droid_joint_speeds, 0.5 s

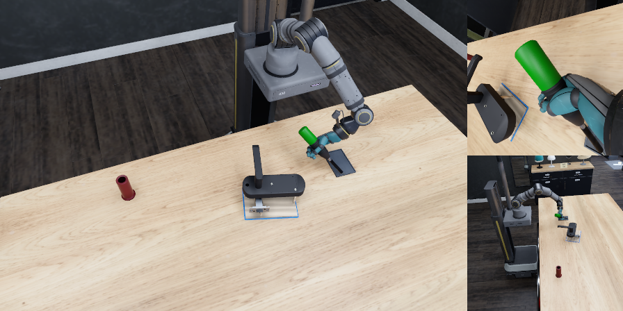R joints 13 53 31 91 105 -79 85, 518 -92 836, 51 -81 -30, -67 -15 -73, 0, tips 13 42 100, 19 48 102, 4 33 101. Torso joints 504. Base. Camera 1123 -613 1789, -58 22 -79, 35 94 0

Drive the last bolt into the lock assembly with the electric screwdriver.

[0.08, -0.09, -0.03, 0.15, -0.27, 0.31, -0.21, 1.00, 0.000, 0.000, 0.000, 0.000, 0.000, 0.000, 0.000, 0.000, 0.000, 0.000, 0.000, 0.000, 0.000]
